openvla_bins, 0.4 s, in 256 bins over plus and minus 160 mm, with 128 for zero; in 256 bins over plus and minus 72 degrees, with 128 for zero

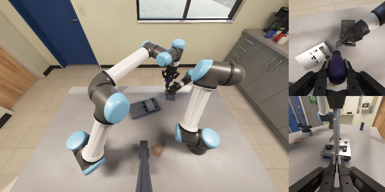R 219 -27 951, -84 54 -10, -51 -69 52, 3. L 200 -136 787, 0 60 80, 99 10 -8, 34. Camera 1616, 0 -60 -80

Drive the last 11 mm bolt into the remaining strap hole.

127 129 127 128 128 128 0 128 128 128 128 127 127 73
